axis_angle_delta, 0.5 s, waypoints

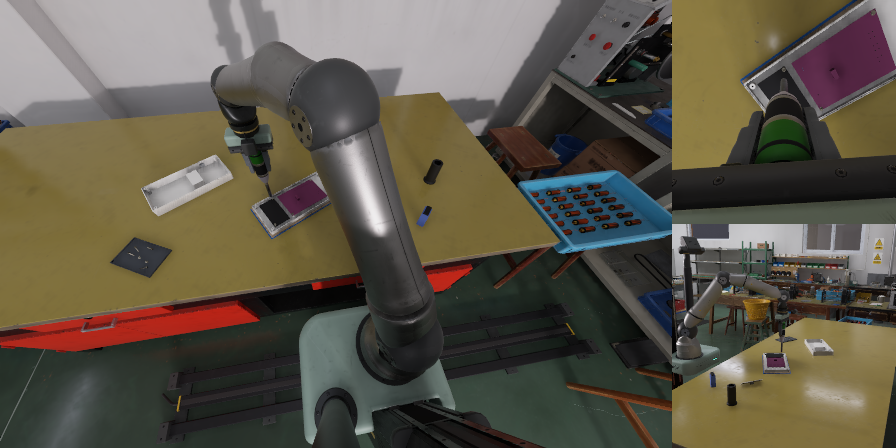R 541 279 183, -1 0 -100, 0 -100 0, 37. Base. Camera 3 139 643, 55 -9 -83, -16 -99 0

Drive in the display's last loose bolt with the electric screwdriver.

position: -9.2 -0.7 2.9; rotation: 0.01 0.00 -1.00 23.7; gripper: 2.7
base: 0.0 0.0 0.0
